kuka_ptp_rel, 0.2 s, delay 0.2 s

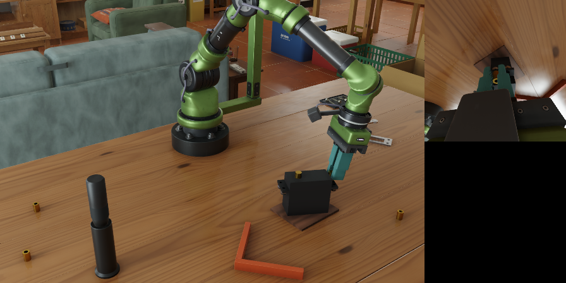R joints -3 36 17 88 -41 77 -64, 442 88 92, -7 -16 -98, 93 -36 -1, 13. Camera 1062 -653 647, -74 49 -46, 55 84 0

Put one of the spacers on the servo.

PTP_REL {A1 0.57, A2 -1.00, A3 0.39, A4 1.66, A5 0.67, A6 -2.20, A7 0.53}
GRIP(0.1)
